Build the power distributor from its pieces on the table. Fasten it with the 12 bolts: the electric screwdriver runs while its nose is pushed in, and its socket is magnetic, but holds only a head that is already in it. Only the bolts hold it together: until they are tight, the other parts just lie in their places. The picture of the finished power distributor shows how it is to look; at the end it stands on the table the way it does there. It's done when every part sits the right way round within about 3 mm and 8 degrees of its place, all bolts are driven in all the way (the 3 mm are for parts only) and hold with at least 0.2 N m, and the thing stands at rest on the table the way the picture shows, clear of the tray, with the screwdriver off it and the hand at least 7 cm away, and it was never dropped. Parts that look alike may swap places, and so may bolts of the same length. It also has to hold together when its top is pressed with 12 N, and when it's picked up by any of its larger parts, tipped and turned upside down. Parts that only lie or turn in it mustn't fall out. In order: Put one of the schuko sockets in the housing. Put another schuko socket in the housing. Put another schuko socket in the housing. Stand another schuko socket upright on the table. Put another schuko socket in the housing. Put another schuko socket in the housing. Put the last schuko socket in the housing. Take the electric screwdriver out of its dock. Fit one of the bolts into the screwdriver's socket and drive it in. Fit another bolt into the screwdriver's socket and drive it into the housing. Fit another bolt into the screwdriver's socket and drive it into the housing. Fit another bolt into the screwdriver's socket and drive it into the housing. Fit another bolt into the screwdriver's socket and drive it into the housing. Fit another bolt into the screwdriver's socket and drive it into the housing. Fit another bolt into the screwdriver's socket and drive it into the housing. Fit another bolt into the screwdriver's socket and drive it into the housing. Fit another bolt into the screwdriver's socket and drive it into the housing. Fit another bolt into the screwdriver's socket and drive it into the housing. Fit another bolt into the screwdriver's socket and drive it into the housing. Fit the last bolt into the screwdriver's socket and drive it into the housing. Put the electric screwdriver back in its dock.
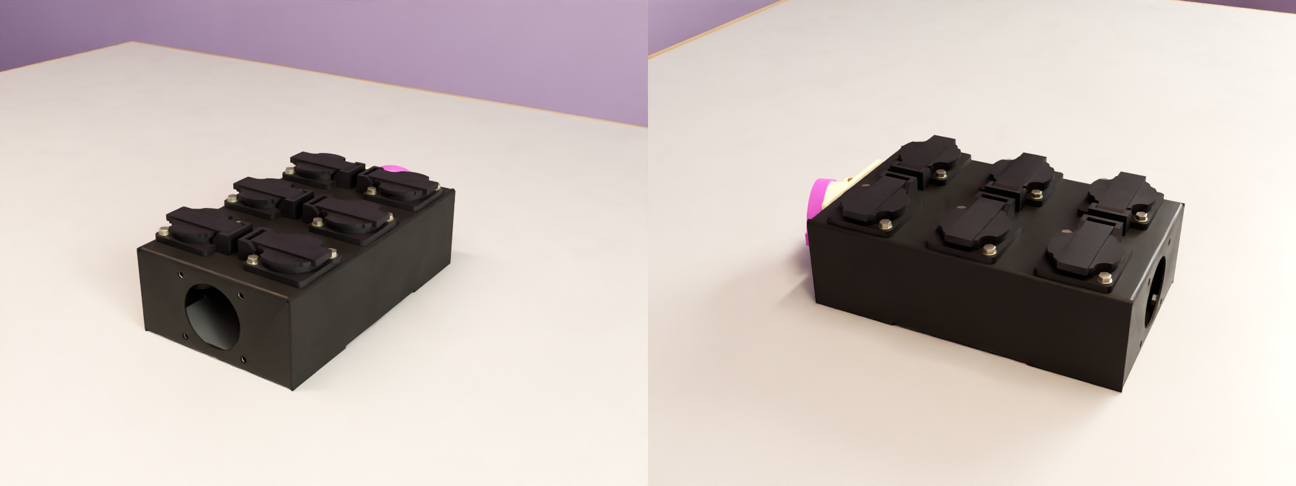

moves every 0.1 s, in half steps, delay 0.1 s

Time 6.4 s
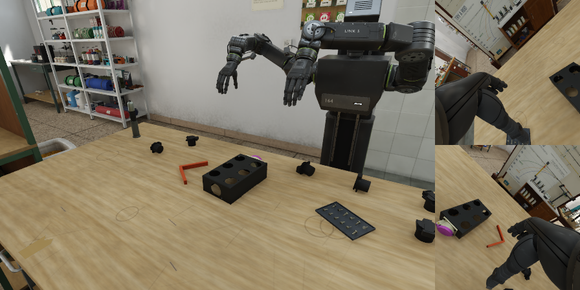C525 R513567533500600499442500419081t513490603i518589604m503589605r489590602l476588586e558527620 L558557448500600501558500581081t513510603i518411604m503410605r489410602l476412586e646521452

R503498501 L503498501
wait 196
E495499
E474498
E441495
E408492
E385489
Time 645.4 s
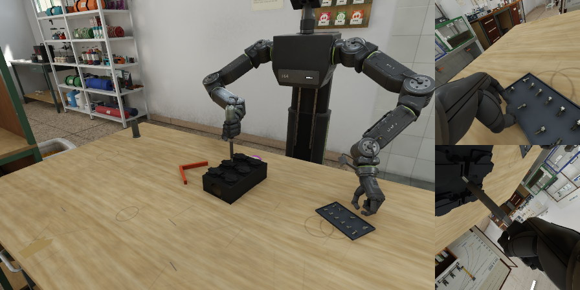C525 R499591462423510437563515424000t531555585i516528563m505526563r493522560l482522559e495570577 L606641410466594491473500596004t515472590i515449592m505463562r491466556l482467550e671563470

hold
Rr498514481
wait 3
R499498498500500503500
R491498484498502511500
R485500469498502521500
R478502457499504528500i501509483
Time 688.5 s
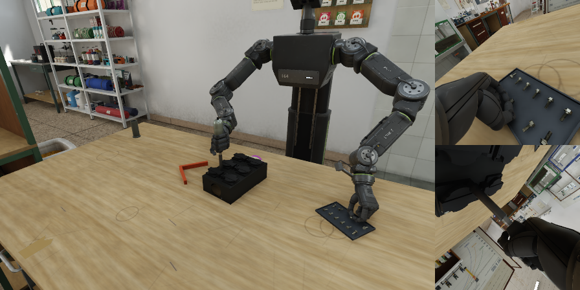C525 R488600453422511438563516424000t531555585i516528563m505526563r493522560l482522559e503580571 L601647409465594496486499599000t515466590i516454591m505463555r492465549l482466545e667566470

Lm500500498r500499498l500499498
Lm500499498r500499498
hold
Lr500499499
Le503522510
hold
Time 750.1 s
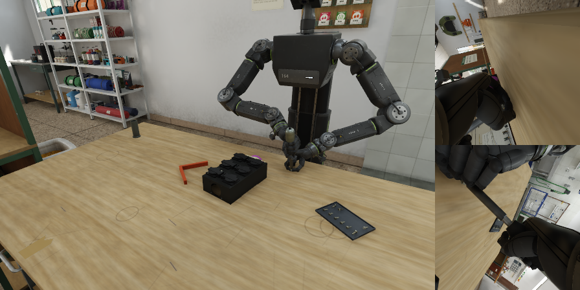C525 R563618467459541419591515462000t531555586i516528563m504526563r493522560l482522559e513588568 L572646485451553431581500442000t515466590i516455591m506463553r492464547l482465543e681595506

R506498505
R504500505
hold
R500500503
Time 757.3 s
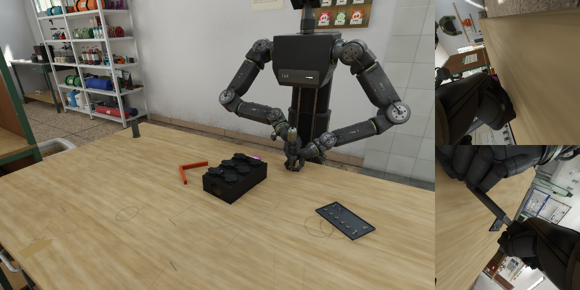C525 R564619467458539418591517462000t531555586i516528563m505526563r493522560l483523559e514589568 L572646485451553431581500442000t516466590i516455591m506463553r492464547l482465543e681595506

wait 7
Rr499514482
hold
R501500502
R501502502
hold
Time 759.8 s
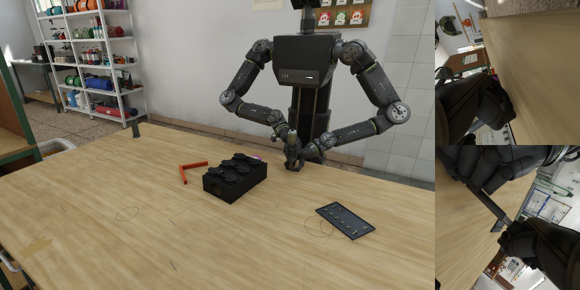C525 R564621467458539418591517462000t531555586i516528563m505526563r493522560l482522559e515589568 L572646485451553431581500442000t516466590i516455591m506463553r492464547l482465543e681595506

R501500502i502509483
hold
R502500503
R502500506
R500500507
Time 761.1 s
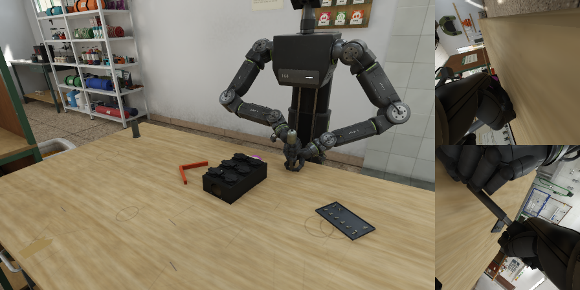C525 R563621467458540418591517462000t530555585i516528563m505526563r493522560l483523559e515589568 L572646485451553431581500442000t516466590i516455591m506463553r492464547l482465543e681595506

R504500502
R502500503t498504499l499510479
R501502504
Rt498504498
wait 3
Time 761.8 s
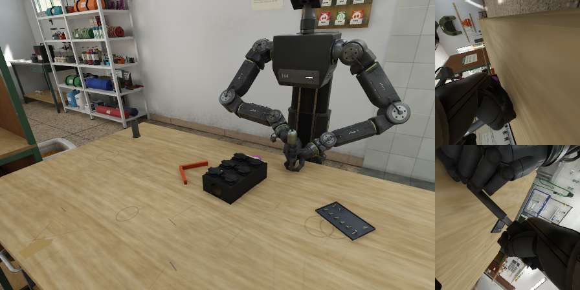C525 R564621467458540418591517462000t530555586i516528563m505526563r493522560l482522559e515589568 L572646485451553431581500442000t516466590i516455591m506463553r492464547l482465543e681595506

R501498504 Lt500495498i501506497
hold
hold
hold
Ri503509483
hold
hold
Rt498504498
Ri502509483
hold
Rt498504497
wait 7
Rt498503499
hold
Rm500513485
hold
hold
hold
hold
Rm500512484r499514482
Ri501509483l500511479
hold
hold
hold
Rt497504498
hold
Rr498514482
Ri502509483
Rl499510479
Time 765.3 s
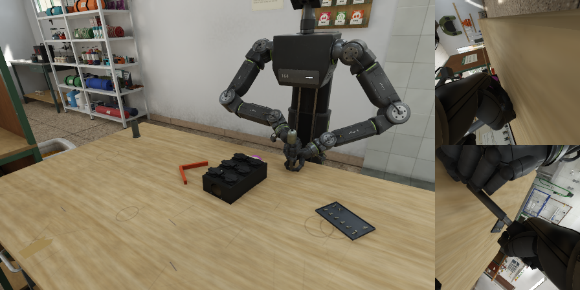C525 R564621467458540418591517462000t530555586i516528563m505526563r493522560l482522559e515589568 L572646485451553431581500442000t515466590i516455591m506463553r492464547l482465543e681595507

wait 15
Rm500512483
hold
hold
hold
hold
Rt498504497i503509483
hold
hold
hold
hold
Ri502509483
hold
hold
Rt498503499
hold
hold
hold
hold
hold
hold
hold
hold
hold
Ri501509483m499512484
hold
hold
Rm500512484
hold
hold
hold
Rl500511479
hold
Ri502509483
hold
hold
hold
hold
hold
hold
hold
Rl499510479
hold
hold
Rm501512484
L500500500t500498499i501503499
R501498504 Lt500501500i500499500
hold
Rm500512484 Lt500502500i499498500
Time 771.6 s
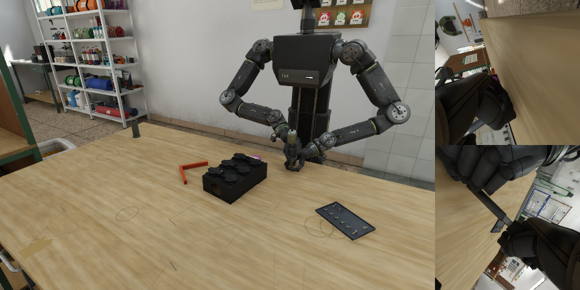C525 R564621467458539418591517462000t531555585i516528563m505526563r493522560l482522559e515589568 L572646485451553431581500442000t515467590i516455591m506463553r492464547l482465543e681595506

hold
hold
R501498502 Lt500505501i499496500
R501496502 Lt500506501
R501492502t497503498
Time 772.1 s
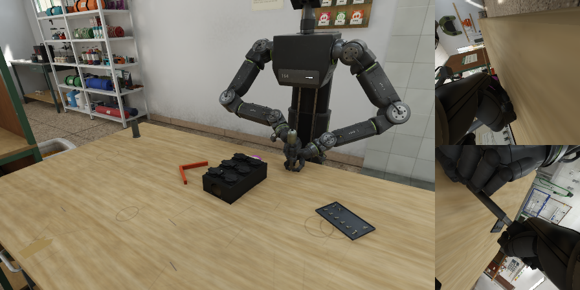C525 R564621467458539418591517462000t531555585i516528563m505526563r493522560l482522559e515589568 L572646485451553431581500442003t515472590i515450591m506463553r492464547l482465543e681595506

R500488500m499512484r499514482 Lt501504500i500499500
R499482498
R498478497 L500498503
R493468490 L502488506
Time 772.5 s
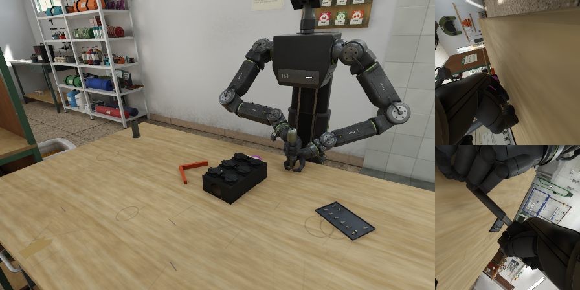C525 R564619466458539418591517462000t530555585i516528563m504526563r493523560l482522559e514589568 L572646485451553431581500442005t515474590i515449591m506463553r492464547l482465543e681595506

R488454481 L507470510t501500501
R478438474498502501500e476456471 L513458508503494498500t500498500m500500502r500500501l500500501
R468424474497504500500r498514482 L516456498509484496500t499498500m500500505r500501504l500500503
R452410476496508501500 L518466477518466491500i500499500m500501506r500501503l500501503
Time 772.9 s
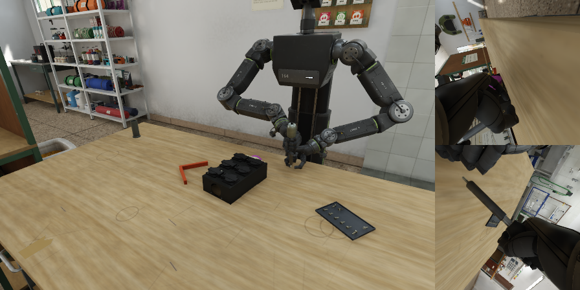C525 R559608462457538418590517460000t530555585i516528563m504526563r493522560l482522559e511583564 L575640485455556431584501446004t515473590i515449591m506463556r492465550l482465545e684593505

R437398479492512503500 L518476454530448487500m499501506r500502505l501502504
R420404480491516504500 L521486434539436486500m499500505r500501504l500501503
R405424476488520507500m500512484 L526490424544428489500r500501504l500500501
R390450472486522508500 L529492419547426493500r500500502l500500501e471514491
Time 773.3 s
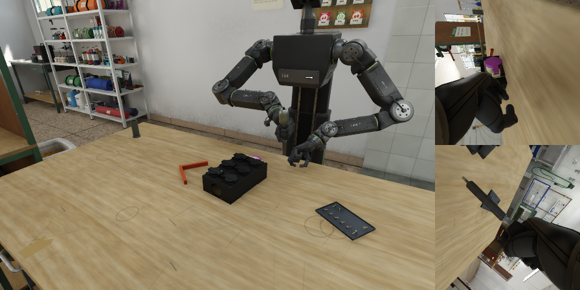C525 R548595458450533420586517453000t530555585i516528563m504526563r493522560l482522559e505575563 L579639476481572433597502475004t515472590i515448591m505464562r492466554l482466548e682594505

R377472469484526509500t498503498 L530494416548424497500l500501502
R369488471486528511500i503509484 L530494413548424501500r500500501
R365496473484528512500 L530496413546424505500
R364502471484528512500t498503499 L532496412547426510500
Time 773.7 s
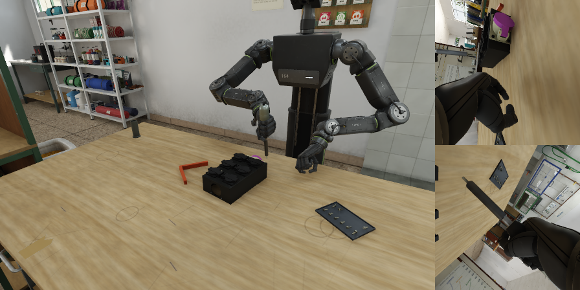C525 R523591452435521427576516437000t531555585i517528563m505526563r493522560l482522559e503574565 L585639460508590457597503524004t515472590i515448591m505463562r492466556l482467550e677596503

R367502469485528514500 L533494413545426517500
R384504471487526512500t498503499 L534494412541426522500
R408504481490522510500 L536494414539426526500
R440502490493514508500i502509483 L537494413535426531500
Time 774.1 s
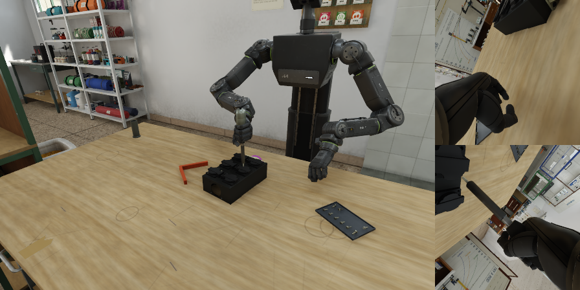C525 R505591448425512435566516427000t531555585i517528563m505526563r493522560l482522559e505577565 L590638448510598482581503559004t515472590i515448591m505463562r492466556l482467550e672598502

L538496414535424534500
L538498414530424537500
L538500417526424538500
Rt498504498 L538498417521426542500
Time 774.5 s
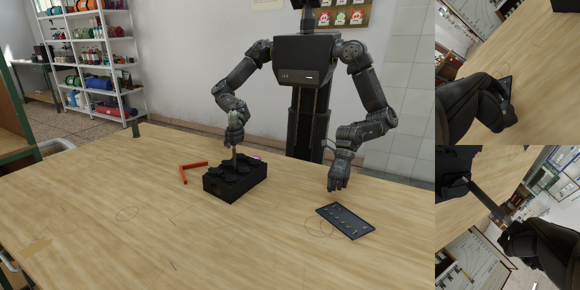C525 R501591447423510437563516424000t531555585i517528563m505526563r493522560l482522559e506577565 L596638432489599504542501591004t515472590i515448591m505463562r492466556l482467550e667600503

Ri501509483 L540496420517426542500
L534502432510436537500
L524512452506452528500
L515516474502472516500
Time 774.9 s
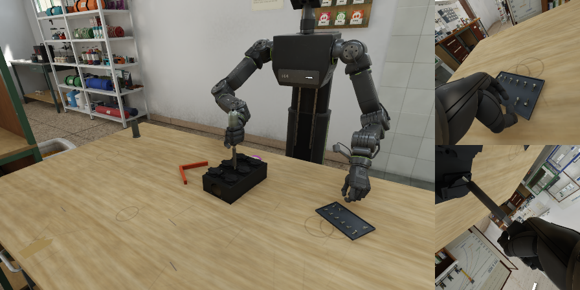C525 R501591447423510437563516424000t531555585i516528563m505526563r493522560l482522559e506578565 L601639422469595504511499599004t515472590i515448591m505463562r492466556l482467550e662602504

L506512488
L503506498
L501502502
hold
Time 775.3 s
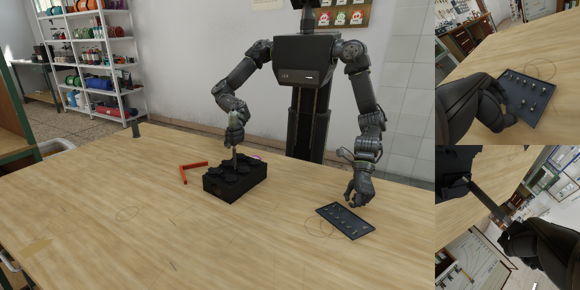C525 R501591447423510437563516424000t531555585i516528563m505526563r493522560l482522559e506578565 L602641420465594502506500600004t515472590i515448591m505463562r492466556l482467550e660603505

L500500503
hold
hold
Rt497503498
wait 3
Ri502509483
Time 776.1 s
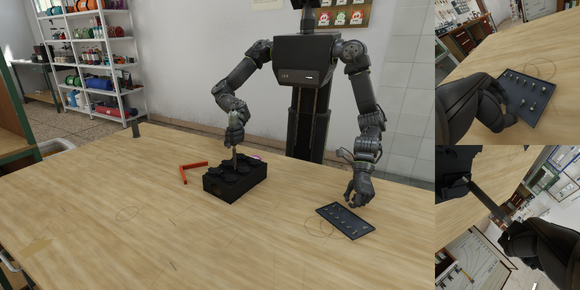C525 R501591447423510437563516424000t530555585i516528563m505526563r493522560l483523559e506578565 L601641420465594502506500600004t515472590i515448591m505463562r492466556l482467550e660603505

hold
hold
hold
Rm501512484l500511479
hold
hold
hold
Rm500512484
hold
hold
Rm499512484
hold
hold
Rt498504499l499510480
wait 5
Rt498504497
hold
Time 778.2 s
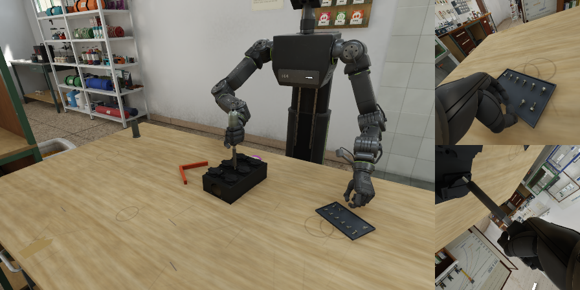C525 R501591447423510437563516424000t531555585i516528563m504526563r493522560l482523559e506578565 L601641420466594502506500600004t515472590i515448591m505463562r492466556l482467550e660603505

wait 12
Rt497503498m500513485
hold
hold
hold
hold
hold
Rm500512484
hold
hold
Rl499510479
Rt498503499
hold
hold
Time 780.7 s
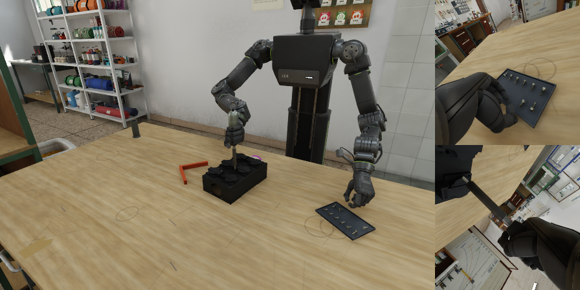C525 R501591447423510437563516424000t531555586i516528563m505526563r493522560l482522559e506578565 L601641420465594502506500600004t515472590i515448591m505463562r492466556l482467550e660603505

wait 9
Rl500511479
hold
Rt498503498
hold
Rm500512483
hold
hold
hold
hold
hold
Rl499510479
hold
R496498495500500503500
